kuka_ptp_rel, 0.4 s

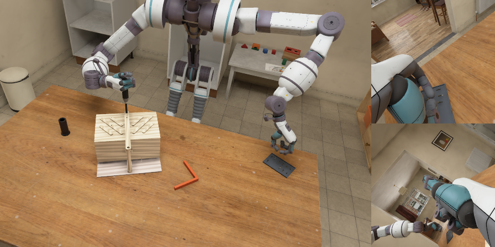R joints 23 45 -12 116 136 -60 12, 475 -127 365, -57 82 9, 82 57 8, 0, tips 85 117 98, 32 52 84, 7 45 71. L joints 11 102 -38 122 32 -58 139, 438 619 106, 14 -9 -99, -29 -96 4, 0, tips 24 -46 133, 27 -71 136, 9 -54 92. Torso joints 515. Base. Camera 1587 381 1150, -74 -17 -65, -29 95 8

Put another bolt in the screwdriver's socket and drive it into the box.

L: PTP_REL {A1 -1.64, A2 -5.11, A3 -1.94, A4 -6.89, A5 -2.74, A6 -3.27, A7 2.28}
